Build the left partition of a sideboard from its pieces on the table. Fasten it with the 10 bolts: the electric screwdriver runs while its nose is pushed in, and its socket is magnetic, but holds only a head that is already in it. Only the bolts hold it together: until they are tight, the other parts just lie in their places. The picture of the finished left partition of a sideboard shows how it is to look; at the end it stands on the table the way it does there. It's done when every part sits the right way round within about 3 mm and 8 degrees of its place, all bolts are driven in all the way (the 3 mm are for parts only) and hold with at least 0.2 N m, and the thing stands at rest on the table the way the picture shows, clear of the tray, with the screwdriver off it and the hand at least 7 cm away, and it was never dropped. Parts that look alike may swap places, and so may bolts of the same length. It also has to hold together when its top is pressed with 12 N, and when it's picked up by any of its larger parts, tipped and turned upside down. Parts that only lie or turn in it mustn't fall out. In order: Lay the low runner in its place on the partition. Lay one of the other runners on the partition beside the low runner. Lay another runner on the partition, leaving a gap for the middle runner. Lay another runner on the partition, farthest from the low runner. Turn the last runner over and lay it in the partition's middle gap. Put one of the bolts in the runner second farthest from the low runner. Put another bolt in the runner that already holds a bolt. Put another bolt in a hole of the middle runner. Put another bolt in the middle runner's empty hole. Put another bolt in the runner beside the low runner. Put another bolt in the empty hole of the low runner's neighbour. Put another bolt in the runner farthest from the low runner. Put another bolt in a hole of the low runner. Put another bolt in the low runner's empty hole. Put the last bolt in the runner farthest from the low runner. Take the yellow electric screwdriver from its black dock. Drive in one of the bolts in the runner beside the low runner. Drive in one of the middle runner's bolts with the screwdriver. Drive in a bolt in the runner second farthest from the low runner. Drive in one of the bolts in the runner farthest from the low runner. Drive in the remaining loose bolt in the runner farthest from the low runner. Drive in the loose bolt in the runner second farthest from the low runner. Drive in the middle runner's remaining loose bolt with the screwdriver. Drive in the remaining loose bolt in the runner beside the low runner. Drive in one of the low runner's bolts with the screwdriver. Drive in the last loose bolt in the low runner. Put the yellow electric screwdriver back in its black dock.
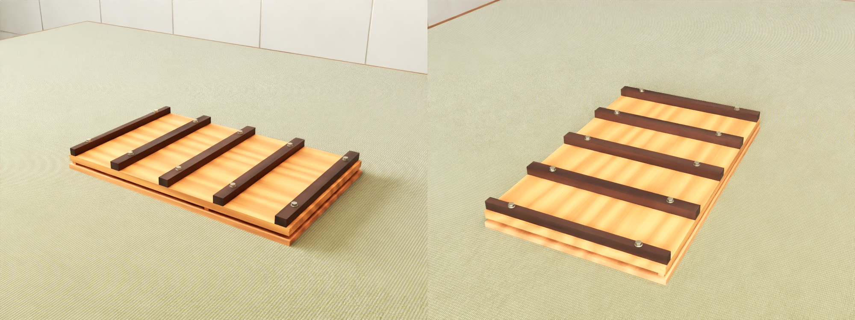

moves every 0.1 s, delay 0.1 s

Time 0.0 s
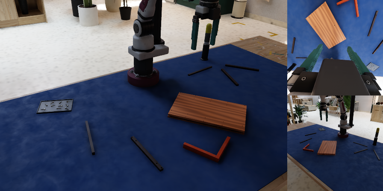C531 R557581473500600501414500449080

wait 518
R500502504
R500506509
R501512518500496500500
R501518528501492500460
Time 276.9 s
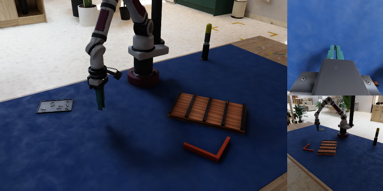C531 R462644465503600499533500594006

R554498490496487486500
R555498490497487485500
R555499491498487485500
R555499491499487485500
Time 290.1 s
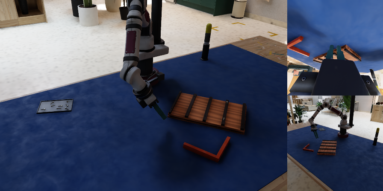C531 R520647455548586519464500593010

R448500506496505513500
R448500506496504513500
R447500506496504514500
R447501506497505514500
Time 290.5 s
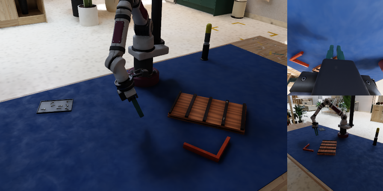C531 R497646457533594509472500596010

R447501506497505514500
R447500506497505514500
R447500506497505514500
R447500507498505515500
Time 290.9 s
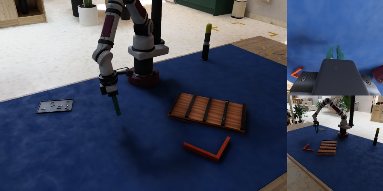C531 R474647460515599503479501598010

R447500507498506515500
R447501507498505514500
R447501508499505514500
R447500509499505514500
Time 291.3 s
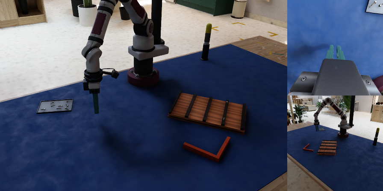C531 R452647463496600499487500599010

R447499511499505513500
R448499512499505513500
R448500514499505513500
R449500515499504513500
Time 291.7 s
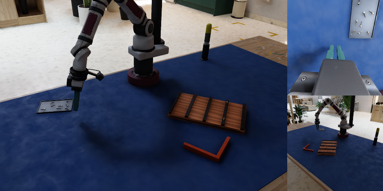C531 R429647468478598498494500600010

R449500516500504512500
R450499517500504511500
R450499518500504510500
R452500518500504510500
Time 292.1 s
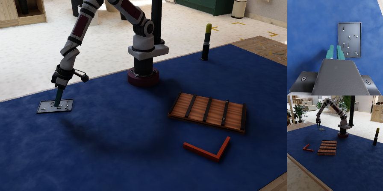C531 R408647476464593499500501600010

R458503515500503509500
R471509510501502506500
R483511506501501504500
R492508502500501503500
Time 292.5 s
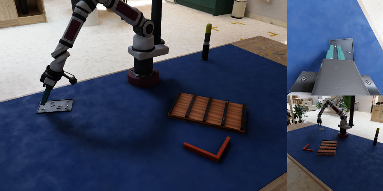C531 R393649481455589502504500600010

R498504500
R500502500
R500501500500500501500
hold
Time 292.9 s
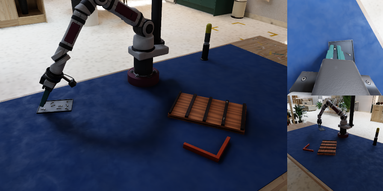C531 R392651482453588502505501600010

hold
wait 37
R499503500
R499507500
R500510500
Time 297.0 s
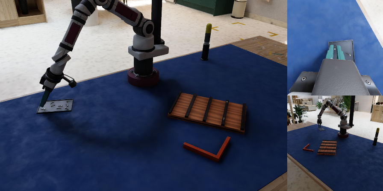C531 R391652481453588502505501600010

R501511500
R500510500500499499500
R500508500
R500504500500500500500
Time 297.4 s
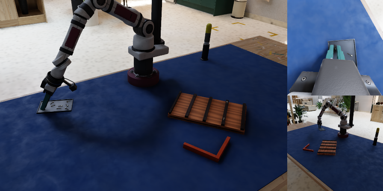C531 R391656482453588502504500600010

R500502500
hold
hold
R500501500500500500490
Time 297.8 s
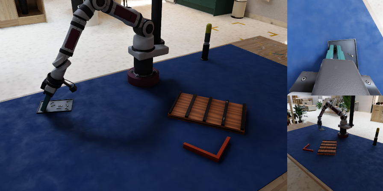C531 R391657482453588502504500600010

hold
hold
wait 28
R500499500
R500493500
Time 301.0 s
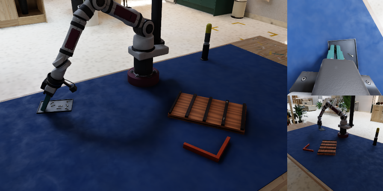C531 R391657481453588502504500600006

R502485500500499499500
R506475499500499497500
R517474496501498494500
R534482491501497492500
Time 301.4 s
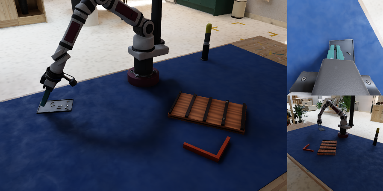C531 R394649481456590501503501600006

R547491487500496491500
R552496486500495491500
R553498487501495490500
R553499487501495488500
